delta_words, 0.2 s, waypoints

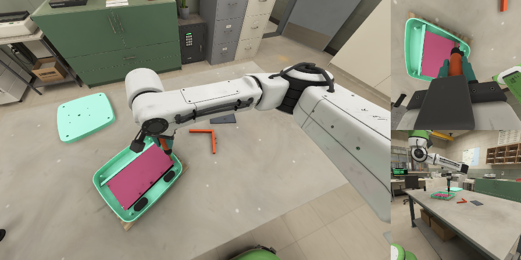R -107 412 222, -1 100 -1, 98 1 -17, 30. Base. Head -20 56. Camera 1363, 0 83 56, 100 0 0

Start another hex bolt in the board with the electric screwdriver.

R up 3 tipaway 0 close 30
